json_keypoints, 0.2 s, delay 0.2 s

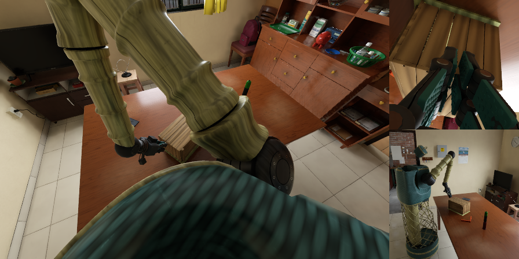R 460 -210 176, 3 -56 -83, 100 5 0, 6. Base. Head -50 54. Camera 98 -56 818, 38 -45 -81, -76 -65 0
{"arm": {"points": [456.0, -143.2, 275.2, 446.5, -211.1, 175.8, 472.8, -209.7, 175.9]}, "base": [0.0, 0.0, 0.000], "head": [-0.865, 0.942]}

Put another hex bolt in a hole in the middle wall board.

{"arm": {"points": [457.1, -153.1, 272.5, 447.7, -221.0, 173.2, 474.0, -219.7, 173.2]}}
